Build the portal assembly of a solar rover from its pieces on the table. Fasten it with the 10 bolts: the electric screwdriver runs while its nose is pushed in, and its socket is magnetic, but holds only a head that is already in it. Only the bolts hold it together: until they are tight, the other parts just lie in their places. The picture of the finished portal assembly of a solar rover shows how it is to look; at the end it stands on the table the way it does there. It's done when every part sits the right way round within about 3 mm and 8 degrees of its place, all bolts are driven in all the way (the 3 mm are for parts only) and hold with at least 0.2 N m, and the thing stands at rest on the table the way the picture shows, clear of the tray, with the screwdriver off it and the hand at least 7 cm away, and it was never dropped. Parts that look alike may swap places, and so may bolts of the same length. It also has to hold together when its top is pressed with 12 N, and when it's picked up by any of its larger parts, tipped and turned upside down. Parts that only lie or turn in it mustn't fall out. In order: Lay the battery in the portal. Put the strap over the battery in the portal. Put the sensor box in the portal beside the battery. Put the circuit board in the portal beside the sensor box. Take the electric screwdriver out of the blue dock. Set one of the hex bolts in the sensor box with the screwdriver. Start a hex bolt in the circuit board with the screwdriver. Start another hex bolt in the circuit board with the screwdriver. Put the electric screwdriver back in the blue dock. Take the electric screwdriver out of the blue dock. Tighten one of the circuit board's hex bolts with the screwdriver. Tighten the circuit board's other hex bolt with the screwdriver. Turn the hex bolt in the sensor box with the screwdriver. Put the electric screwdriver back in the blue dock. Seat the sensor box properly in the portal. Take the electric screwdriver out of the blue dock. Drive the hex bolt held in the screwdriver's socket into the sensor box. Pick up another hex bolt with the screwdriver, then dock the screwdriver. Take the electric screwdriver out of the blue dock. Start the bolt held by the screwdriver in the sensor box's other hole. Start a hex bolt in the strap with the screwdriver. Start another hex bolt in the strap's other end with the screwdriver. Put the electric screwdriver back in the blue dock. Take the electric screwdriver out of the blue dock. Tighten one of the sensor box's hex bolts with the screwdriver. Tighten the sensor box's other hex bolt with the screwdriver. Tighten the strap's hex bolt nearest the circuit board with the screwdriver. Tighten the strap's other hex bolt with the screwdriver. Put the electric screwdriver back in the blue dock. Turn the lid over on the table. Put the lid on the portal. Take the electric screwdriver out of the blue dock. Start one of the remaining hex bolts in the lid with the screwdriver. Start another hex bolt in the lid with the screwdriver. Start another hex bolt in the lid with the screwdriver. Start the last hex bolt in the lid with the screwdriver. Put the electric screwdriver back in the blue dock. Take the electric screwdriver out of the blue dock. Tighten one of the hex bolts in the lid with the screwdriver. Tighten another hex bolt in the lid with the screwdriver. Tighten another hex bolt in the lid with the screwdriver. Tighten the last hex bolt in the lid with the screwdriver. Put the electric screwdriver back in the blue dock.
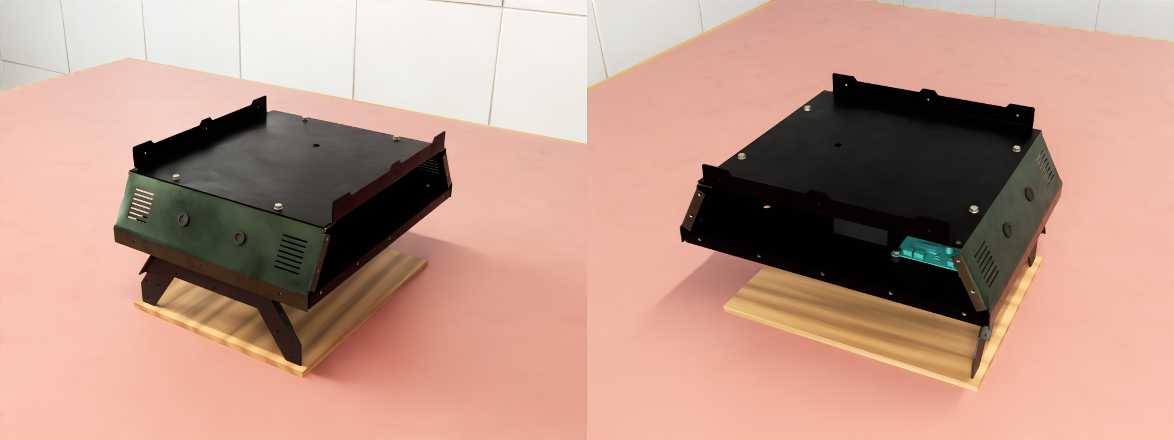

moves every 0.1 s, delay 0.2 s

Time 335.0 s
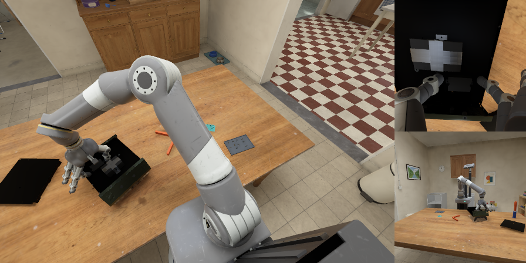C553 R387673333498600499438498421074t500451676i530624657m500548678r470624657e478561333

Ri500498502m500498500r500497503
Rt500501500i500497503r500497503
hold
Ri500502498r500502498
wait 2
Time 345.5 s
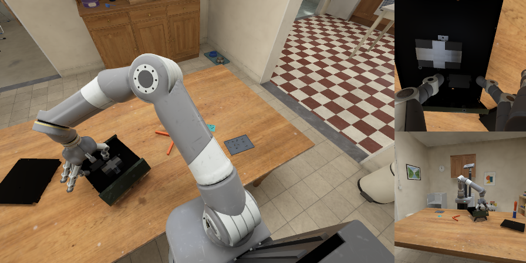C553 R387668333498600499438498421072t500451675i530625657m500546678r470622659e479559332

R500475499
R501483500
R500492502
R500498501
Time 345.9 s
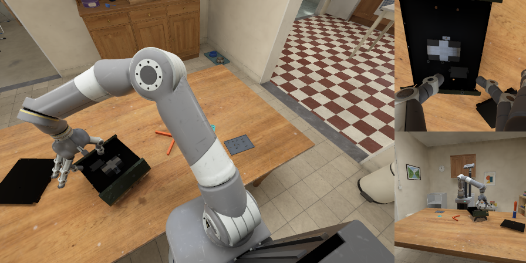C553 R387656333498600499438498421072t500451675i530625657m500546678r470622659e482554329

hold
hold
hold
Rt500499501m500501500
Rt500494503m500509502
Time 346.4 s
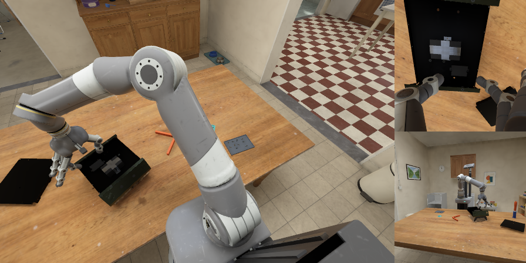C553 R387654333498600499438498421072t500451675i530625657m500546678r470622659e482553328

Rt500477505m500521503
Rt500464502m500536501
Rt500464498m500534498
Rt500478496
hold
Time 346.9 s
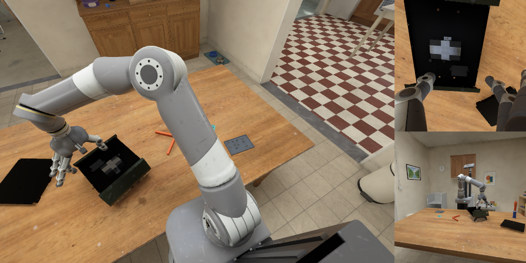C553 R387654333498600499438498421129t500424680i530625657m500576681r470622659e482553328

Rt500495498m500503499
hold
Rt500498499
hold
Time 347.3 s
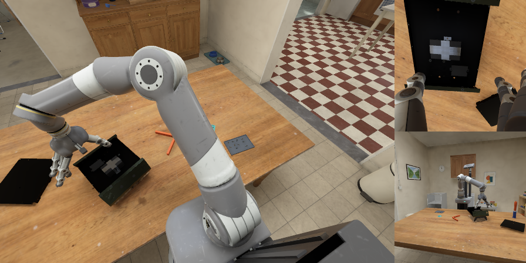C553 R387654333498600499438498421152t500408676i530625657m500590679r470622659e482553328

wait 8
R501500501t500503500m500497500r500503498
R505501506t500505500m500495500
R510503513500499500500t500508500m500493500
R517505522500497499500t500511500m500489500e512501511
R522506529499496499500t500510499m500490499
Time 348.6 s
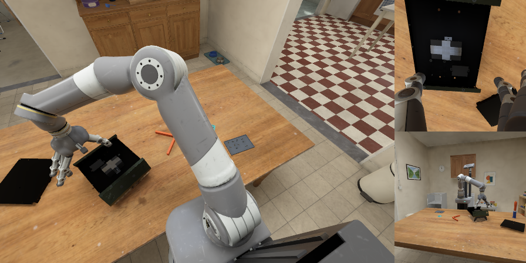C553 R388654334498600499438498421152t500410676i530625657m500587679r470623658e483553329

R528507535499496499500t500509499m500490499
R532507536499496499500t500507499m500490499
R534506535500496499500t500506500m500488500
R535507534500496499500t500507500m500488500
